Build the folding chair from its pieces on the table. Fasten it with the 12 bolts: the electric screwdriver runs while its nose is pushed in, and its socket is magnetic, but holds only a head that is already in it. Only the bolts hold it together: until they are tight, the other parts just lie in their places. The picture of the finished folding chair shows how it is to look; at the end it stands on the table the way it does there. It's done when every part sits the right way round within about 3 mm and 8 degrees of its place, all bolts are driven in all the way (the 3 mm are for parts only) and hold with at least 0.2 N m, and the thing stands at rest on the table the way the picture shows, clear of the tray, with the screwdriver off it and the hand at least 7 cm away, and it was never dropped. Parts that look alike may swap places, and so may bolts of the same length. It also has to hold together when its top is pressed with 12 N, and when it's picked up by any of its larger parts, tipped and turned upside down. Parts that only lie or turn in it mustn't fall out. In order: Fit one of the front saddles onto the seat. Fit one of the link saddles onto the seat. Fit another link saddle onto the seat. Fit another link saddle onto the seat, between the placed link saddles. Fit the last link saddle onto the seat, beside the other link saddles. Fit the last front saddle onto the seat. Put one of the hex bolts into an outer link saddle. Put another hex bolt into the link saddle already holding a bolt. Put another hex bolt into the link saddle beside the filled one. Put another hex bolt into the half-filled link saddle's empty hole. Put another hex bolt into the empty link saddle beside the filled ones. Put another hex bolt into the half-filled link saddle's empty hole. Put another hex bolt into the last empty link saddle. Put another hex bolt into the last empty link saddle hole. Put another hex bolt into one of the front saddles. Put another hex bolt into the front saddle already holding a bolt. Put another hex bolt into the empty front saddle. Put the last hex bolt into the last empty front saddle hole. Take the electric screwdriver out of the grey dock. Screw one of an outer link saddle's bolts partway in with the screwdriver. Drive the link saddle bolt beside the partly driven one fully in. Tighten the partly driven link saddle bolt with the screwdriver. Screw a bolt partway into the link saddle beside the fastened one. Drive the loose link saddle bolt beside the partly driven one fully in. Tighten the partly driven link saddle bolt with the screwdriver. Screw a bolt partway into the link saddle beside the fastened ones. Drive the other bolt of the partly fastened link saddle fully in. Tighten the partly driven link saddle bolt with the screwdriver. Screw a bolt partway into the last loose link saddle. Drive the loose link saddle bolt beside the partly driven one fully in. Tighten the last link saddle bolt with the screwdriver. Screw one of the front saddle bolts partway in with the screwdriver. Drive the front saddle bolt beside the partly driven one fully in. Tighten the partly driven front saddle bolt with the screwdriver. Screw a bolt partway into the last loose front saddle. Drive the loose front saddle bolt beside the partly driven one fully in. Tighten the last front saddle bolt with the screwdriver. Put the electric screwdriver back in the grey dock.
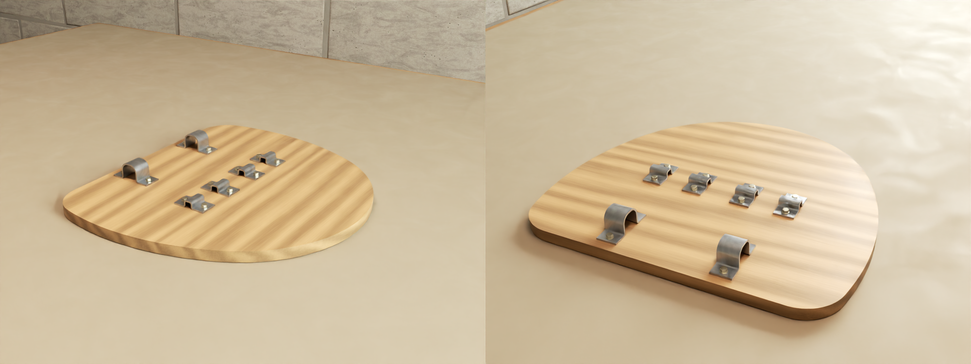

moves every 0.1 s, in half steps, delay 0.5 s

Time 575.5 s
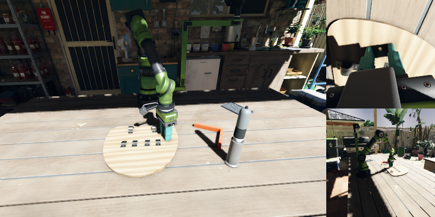C527 R501601378500600500542500409028e472490427

R500490497467500567497
R501490498466498572500
R504490498465498573500
R506492500465500570497
R504496501470500561500
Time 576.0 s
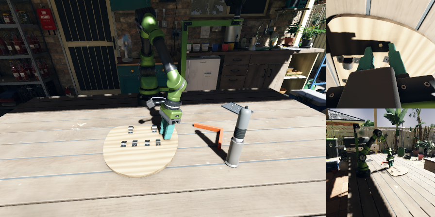C527 R499599378469594486543501410031e487488430

R503496503479498545500
R503498503486498528500
R502500501494500513500
hold
hold
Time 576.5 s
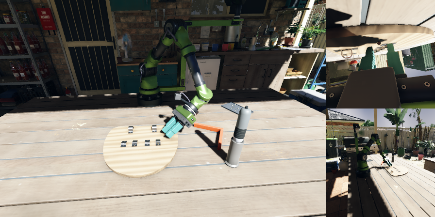C527 R500597378422551463543500410026e518502431

hold
R500500500
hold
hold
hold
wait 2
